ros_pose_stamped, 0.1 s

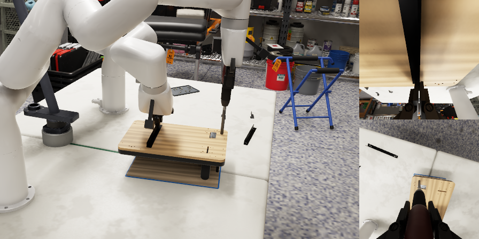R 551 60 280, 0 0 -100, 26 -97 0, 34. L 344 36 129, -6 47 -88, -99 -11 1, 1. Camera 670 -1010 610, -22 89 -40, 96 26 5
right_pose: {position: {x: 0.5508, y: 0.0596, z: 0.2804}, orientation: {x: -0.992, y: -0.130, z: 0.002, w: 0.002}}
right_gripper: {position: 0.0339}
left_pose: {position: {x: 0.3440, y: 0.0357, z: 0.1288}, orientation: {x: -0.721, y: 0.650, z: 0.183, w: 0.158}}
left_gripper: {position: 0.0012}

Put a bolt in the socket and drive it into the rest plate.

right_pose: {position: {x: 0.5510, y: 0.0595, z: 0.2797}, orientation: {x: -0.992, y: -0.130, z: 0.002, w: 0.002}}
right_gripper: {position: 0.0000}
left_pose: {position: {x: 0.3438, y: 0.0358, z: 0.1290}, orientation: {x: -0.720, y: 0.650, z: 0.184, w: 0.157}}
left_gripper: {position: 0.0000}
